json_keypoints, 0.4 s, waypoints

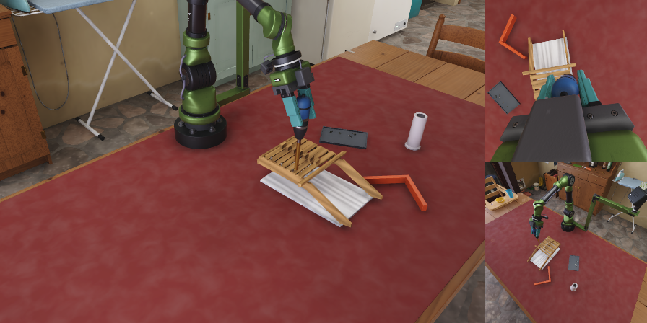R 424 -19 251, 43 2 -90, 5 -100 0, 41. Camera 985 -755 771, -59 56 -58, 69 73 1
{"arm": {"points": [372.4, -20.9, 359.0, 422.1, 11.9, 250.5, 425.4, -48.9, 250.7]}}

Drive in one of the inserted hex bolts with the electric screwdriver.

{"arm": {"points": [364.7, -40.5, 356.8, 415.8, -20.9, 249.5, 416.9, -41.6, 248.2]}}
